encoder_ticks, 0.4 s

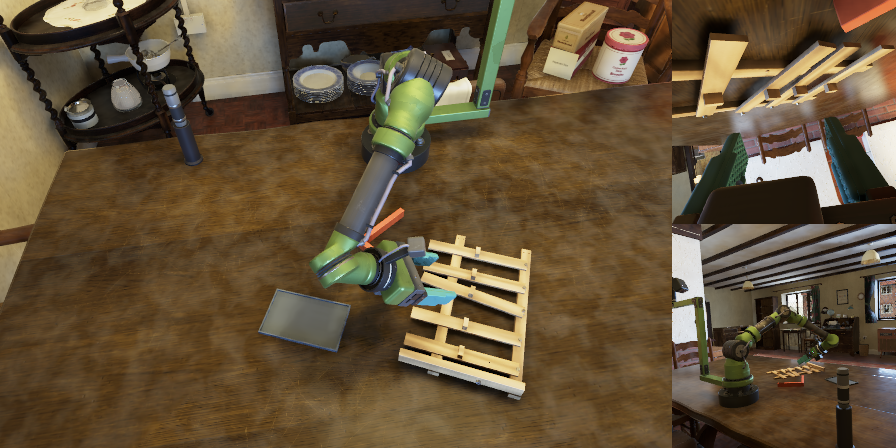R joints 6 57 -30 76 16 130 -10, 448 -31 847, -15 82 -55, -99 -12 9, 68. Camera 884 -242 1508, -66 6 -74, 14 99 -4
2114,2698,1705,2908,2229,3522,1940,68

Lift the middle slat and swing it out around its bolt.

2014,2675,1649,2907,2192,3444,1957,28
